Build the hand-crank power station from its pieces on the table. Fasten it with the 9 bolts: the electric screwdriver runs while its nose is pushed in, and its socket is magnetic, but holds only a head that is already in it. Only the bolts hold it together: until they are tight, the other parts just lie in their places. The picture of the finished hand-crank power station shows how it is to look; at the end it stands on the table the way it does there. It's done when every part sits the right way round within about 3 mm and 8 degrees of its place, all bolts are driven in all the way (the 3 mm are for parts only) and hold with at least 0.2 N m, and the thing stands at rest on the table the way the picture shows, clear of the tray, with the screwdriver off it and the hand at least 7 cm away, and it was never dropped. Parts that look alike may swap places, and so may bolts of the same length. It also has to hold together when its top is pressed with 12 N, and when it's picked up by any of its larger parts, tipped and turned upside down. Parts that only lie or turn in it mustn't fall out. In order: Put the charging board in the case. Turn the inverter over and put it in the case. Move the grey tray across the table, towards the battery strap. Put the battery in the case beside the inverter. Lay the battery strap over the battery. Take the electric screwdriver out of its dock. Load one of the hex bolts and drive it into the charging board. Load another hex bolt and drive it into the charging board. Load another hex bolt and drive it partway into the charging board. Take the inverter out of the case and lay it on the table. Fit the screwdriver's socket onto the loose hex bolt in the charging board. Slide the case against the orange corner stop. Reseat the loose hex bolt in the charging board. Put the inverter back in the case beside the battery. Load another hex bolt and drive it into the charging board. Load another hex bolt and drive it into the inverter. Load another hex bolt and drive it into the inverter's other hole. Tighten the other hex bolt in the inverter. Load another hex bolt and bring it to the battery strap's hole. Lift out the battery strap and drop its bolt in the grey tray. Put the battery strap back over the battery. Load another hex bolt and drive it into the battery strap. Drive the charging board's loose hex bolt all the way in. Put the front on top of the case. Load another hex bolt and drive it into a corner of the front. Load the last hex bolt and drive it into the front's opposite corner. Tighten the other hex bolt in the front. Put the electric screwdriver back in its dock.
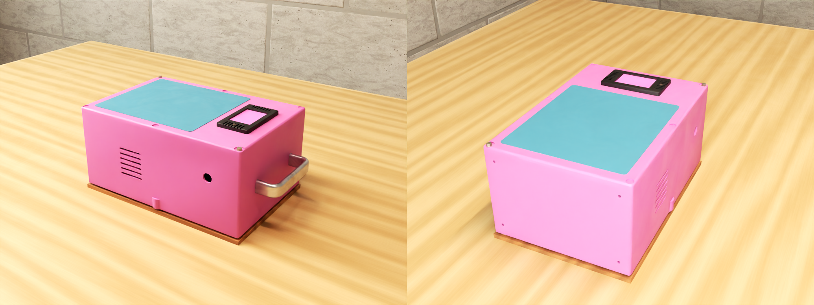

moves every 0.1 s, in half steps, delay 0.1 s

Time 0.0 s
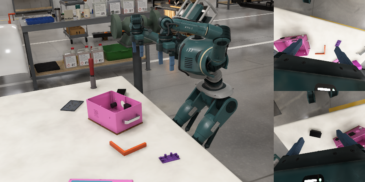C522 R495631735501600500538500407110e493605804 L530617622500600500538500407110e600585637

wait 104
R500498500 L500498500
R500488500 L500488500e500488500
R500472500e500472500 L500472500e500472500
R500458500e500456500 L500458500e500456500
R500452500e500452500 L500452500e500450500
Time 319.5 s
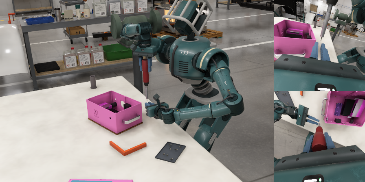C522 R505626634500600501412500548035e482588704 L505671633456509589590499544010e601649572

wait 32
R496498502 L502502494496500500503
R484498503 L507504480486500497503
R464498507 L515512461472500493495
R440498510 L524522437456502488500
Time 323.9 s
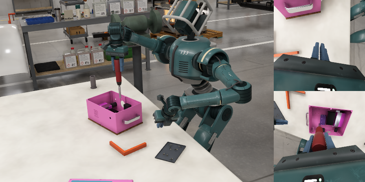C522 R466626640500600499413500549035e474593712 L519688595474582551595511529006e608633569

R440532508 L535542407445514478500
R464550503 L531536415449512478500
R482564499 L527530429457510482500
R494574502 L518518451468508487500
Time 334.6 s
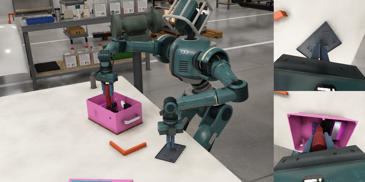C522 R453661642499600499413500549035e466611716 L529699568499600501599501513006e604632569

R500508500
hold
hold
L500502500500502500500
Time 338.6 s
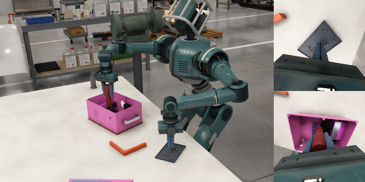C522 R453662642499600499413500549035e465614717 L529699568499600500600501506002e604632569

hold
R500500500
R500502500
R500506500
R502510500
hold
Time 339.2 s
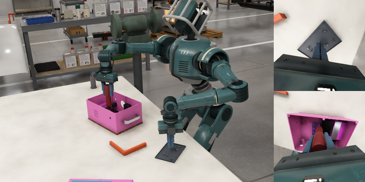C522 R453662642499600499413500549035e465614716 L530699568499600500600501506002e604632569

hold
hold
hold
R500508502
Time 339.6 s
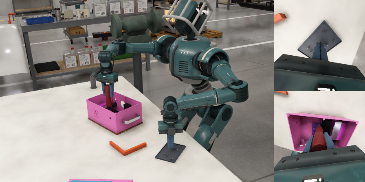C522 R453662642499600499412499548035e465614716 L530699568499600500600501506002e604632569

hold
hold
R500508500
hold
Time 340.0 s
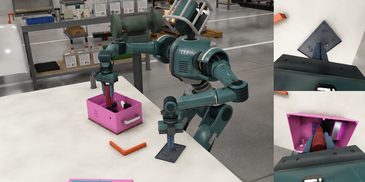C522 R453662642499600499413500549035e465614717 L530699568499600500600501506002e604632569

hold
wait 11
R500506500 L496498508506498502500
R500502502 L491494524516496507500
R500492502 L482486549532492513500
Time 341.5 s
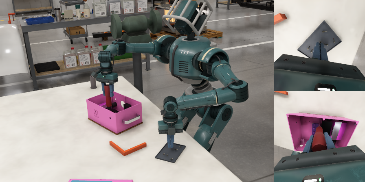C522 R453662642499600499413500549035e465614716 L529698569499600502600501507002e604632569

R500480502500500500500 L471476575549486520500
R502460502 L460464597563482524500
R502440502 L456454612573480527500e514506503
R502428498 L456450620579482527500
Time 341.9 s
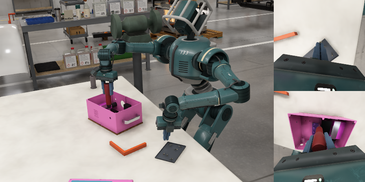C522 R453658642499600499413500549035e466612717 L523694583485593532598510518002e606633569

R500418498 L458450621583482525500
R502408498 L460448617583486521500
R504404496500498500500 L462442611583488519500
R518414495 L462444601575490517500
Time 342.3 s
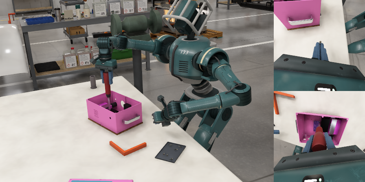C522 R453641642499600499413500548035e469604714 L515683608464557574593511536002e608637570

R538430491e526450487 L462450595568492515500
R562456490502500500500e524450497 L469464581548496510500
R581478487 L476478565528498507500
R593490485 L480488545512498504500
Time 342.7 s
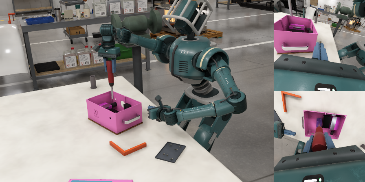C522 R461627640499600500412500548035e474594711 L507673627456514589590501544002e603647572

R601490484 L487496530
R603490486 L493498516
R603490486
R597492486
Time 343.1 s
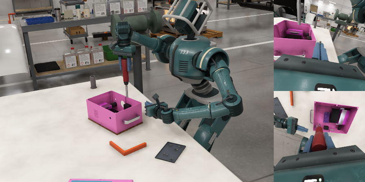C522 R481625637499600500412499548035e477590710 L504671634455508589589500545002e600650572

R591492487
R578500491
R562510494
R536514497
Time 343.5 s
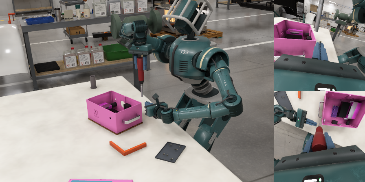C522 R501624635499600500412499548035e481588705 L504672634455509589589500545002e600650572

R516514499
R504508498
hold
R500498500
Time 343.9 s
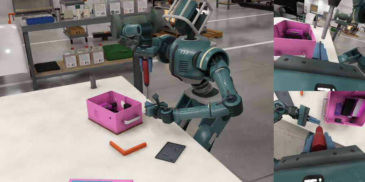C522 R505627634499600500412499548035e482588704 L504672634455509589589500545002e600650572

hold
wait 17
R498502500
R494508498
R492510498
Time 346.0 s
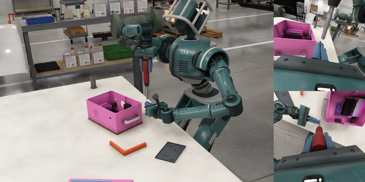C522 R505627634499600500412499548035e482589704 L504672634455509589589500545002e600650572

R494510500
R498510500
R500510500
R500510500
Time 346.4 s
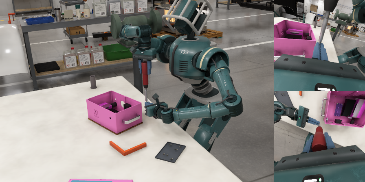C522 R504630634499600500412499548035e481590704 L504672634455509589589500545002e600650572

R500512500 L500496500502500500500
R500514500
R500514500
hold
